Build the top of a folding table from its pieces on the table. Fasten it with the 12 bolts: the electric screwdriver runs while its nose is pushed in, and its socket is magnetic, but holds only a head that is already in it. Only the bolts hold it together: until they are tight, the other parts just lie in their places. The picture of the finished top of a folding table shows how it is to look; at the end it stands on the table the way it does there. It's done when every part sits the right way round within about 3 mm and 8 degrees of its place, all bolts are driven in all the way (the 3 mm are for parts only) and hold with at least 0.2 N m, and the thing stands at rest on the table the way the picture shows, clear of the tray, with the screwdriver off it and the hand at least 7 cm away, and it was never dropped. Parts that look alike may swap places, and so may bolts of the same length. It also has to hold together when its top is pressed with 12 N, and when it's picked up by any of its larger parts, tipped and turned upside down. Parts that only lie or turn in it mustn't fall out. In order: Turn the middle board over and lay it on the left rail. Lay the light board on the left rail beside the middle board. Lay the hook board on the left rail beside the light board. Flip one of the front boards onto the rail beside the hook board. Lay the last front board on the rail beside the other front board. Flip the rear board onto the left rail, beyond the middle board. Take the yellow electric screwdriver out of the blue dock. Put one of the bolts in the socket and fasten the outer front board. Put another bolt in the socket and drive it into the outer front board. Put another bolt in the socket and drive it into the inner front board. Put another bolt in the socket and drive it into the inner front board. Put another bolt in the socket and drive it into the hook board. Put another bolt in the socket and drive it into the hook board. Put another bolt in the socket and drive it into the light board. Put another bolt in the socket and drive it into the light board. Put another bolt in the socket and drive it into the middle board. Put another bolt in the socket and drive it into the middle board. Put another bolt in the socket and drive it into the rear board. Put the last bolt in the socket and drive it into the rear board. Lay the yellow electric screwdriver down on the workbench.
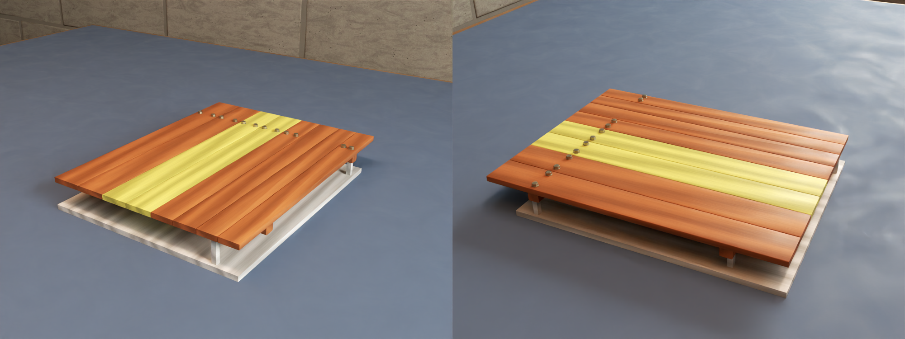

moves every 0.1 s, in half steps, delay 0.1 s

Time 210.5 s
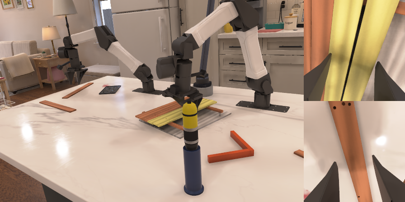C519 R378586627502600494404503529052 L531589486501599517563513423066

L490500507501500504500
L486500508
L489500508
L490500507
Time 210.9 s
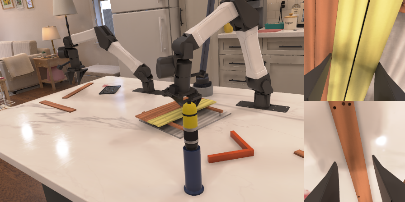C519 R378586628502600494404503529052 L530589488499598518562514423066

L492500506
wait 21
L493498504
L497496500
L500492497500500500500
L503482497
L503478497499500501500
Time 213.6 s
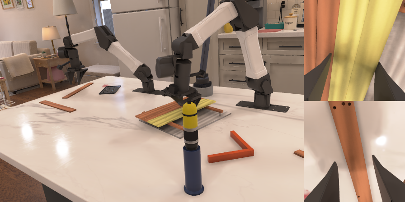C519 R378586628502600494404503529052 L530588487500598517563514423066

L503480500
L503484506
L503488514
L504492524
